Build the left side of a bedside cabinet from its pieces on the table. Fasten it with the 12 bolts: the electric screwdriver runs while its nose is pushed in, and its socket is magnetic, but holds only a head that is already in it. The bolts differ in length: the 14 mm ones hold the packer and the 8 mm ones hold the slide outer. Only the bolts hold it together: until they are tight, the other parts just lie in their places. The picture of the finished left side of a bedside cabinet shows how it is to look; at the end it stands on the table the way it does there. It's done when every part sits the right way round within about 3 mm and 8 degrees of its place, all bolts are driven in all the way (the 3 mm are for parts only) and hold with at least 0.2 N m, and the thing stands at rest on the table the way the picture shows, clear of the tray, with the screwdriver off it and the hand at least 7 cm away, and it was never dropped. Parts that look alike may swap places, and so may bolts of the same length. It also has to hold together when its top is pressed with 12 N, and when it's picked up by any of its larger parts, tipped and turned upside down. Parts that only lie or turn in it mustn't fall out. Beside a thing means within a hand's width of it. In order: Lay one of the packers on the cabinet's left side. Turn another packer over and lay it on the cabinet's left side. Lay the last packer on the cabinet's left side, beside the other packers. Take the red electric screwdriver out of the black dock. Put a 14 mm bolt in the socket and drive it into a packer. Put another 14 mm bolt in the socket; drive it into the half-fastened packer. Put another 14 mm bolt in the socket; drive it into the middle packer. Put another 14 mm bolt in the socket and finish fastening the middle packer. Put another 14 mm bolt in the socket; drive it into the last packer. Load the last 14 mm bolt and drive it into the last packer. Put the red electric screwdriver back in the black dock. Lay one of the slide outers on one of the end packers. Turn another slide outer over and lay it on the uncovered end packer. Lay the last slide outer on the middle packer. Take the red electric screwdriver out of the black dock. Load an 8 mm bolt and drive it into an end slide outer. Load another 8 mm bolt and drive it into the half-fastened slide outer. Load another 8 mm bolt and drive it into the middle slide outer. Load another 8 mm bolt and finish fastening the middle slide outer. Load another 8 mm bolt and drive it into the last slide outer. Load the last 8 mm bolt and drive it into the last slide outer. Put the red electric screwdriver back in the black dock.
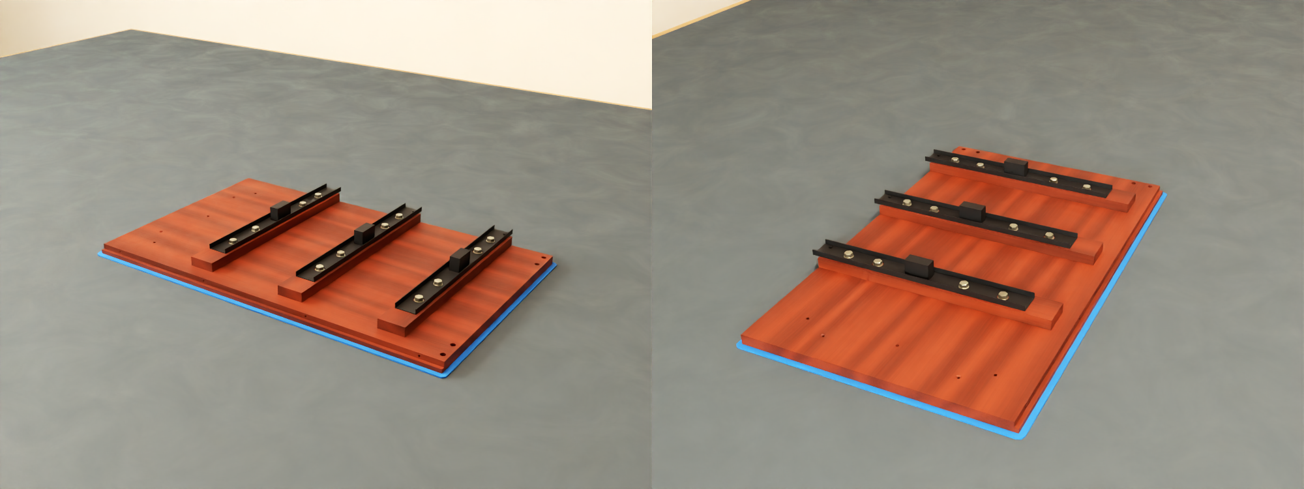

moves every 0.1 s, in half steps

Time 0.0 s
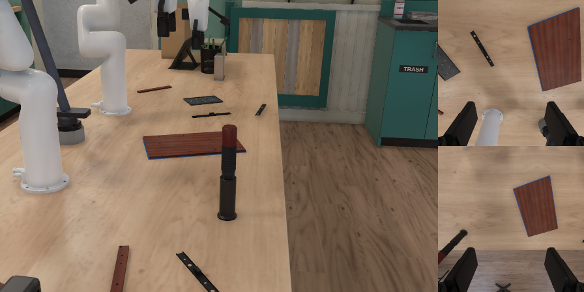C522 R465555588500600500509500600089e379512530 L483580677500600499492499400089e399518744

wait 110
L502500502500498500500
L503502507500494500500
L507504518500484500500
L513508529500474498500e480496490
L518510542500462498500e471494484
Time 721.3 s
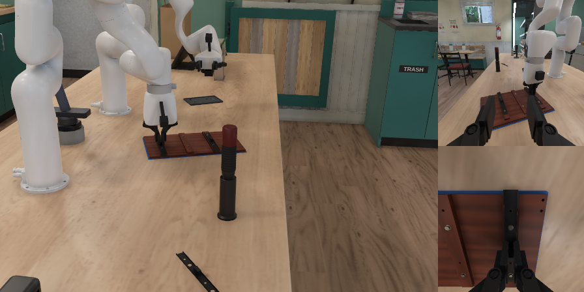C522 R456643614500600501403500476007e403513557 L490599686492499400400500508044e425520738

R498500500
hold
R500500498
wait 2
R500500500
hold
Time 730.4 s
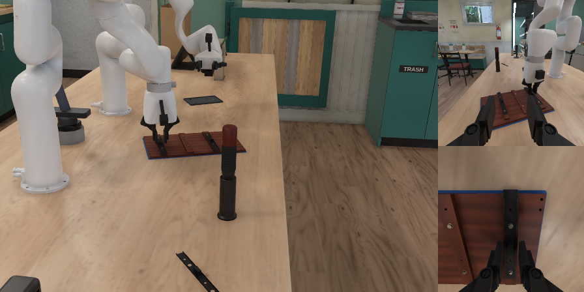C522 R455642614500600501403500476022e402513556 L490599686492499400400500508044e425520738

R502458492500500500528
R506454479500498500500
R510462459
R515478434500496502500
R519490416500494500500
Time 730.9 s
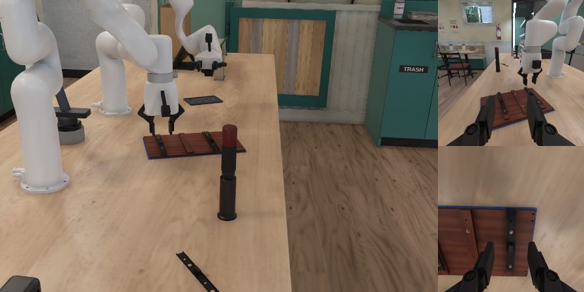C522 R458633604500600501404500473051e388511555 L490599686492499400400500508044e425520738

R520502402500496502500
R522502400500496500500
R523502395500494500500
R521504396500494500500
R522504392498494500500
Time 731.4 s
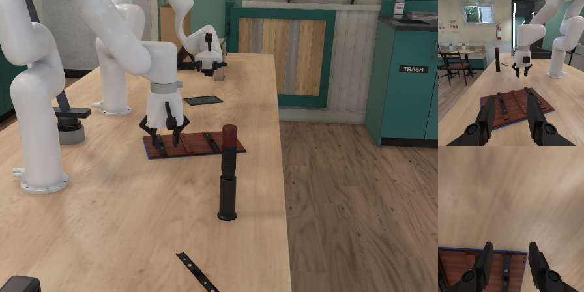C522 R464633577500600502405500469050e382510553 L490599686492499400400500508044e425520738

R519504396498494500500
R523504396498496500500
R523504396500496500500
R524504399500494500500
R526504393498494500500
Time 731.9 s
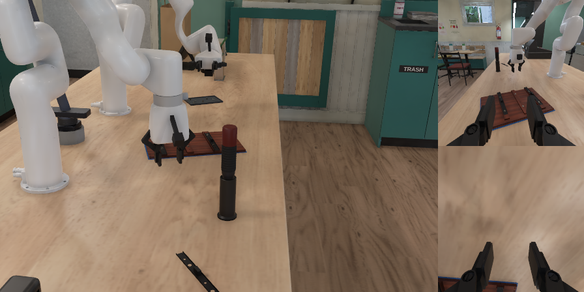C522 R469634550500600501407500464050e385510551 L490599686492499400400500508044e425520738

R523506396498494500500
R523504396498496500500
R523502396500496500500
R523502396500494500500
R522500392498494500500
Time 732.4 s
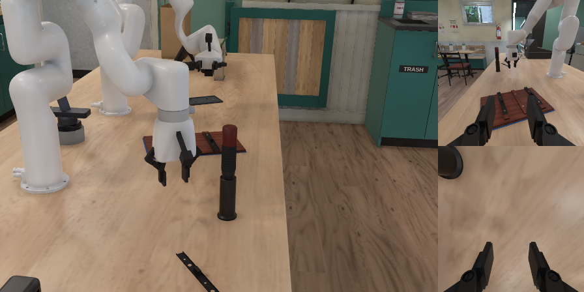C522 R475635523500600501409500459050e394511545 L490599686492500400400500508044e425520738

R519500394498494500500
R521500394
R523504396500496500500
R524504399500494500500
R525502397500494500500
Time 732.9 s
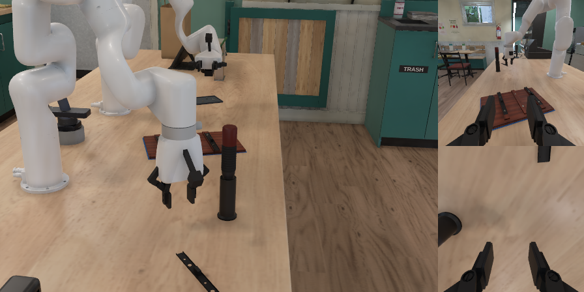C522 R481636496499600501411500455050e404514537 L490599686492500400400500508044e425520738

R525502395498494498500
R524502399498494500500
R523504396498494500500e537526450
R525502395
R519504404500496500500
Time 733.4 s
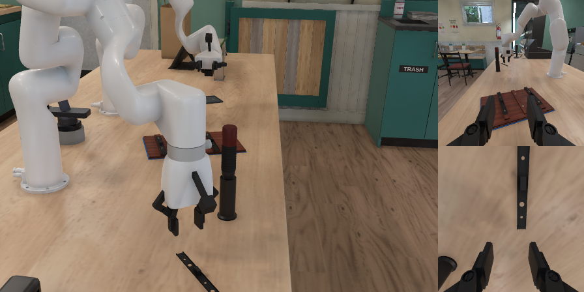C522 R487637469500600500413500451050e414520526 L490599686492500400400500508044e425520738

R519502416500494500500
R511502433
R509502457500498498500
R506500479
hold
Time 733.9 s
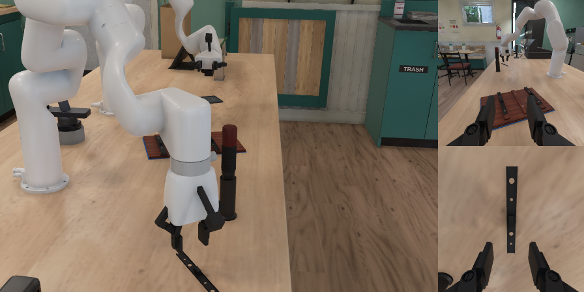C522 R489637457500600501414500448050e419525518 L490599686492499400400500508044e425520738

R500500498
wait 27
R500500500500500500472
R503504496
R506510491
R509518484
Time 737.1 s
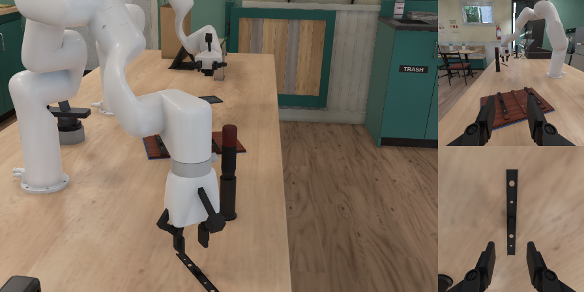C522 R490638456500600500414500448040e420526518 L490599686492499400400500508044e425520738

R513526478
R515530476
R512530480
R509524485
R504520493
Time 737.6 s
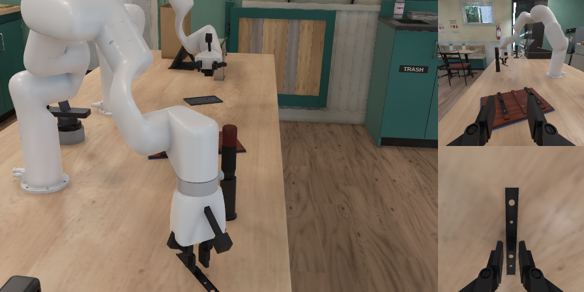C522 R493645451500600501414500448022e425532513 L490599686492499400400500508044e425520738

R502514498
R500510500
hold
hold
R500500500500502500478
R500500500
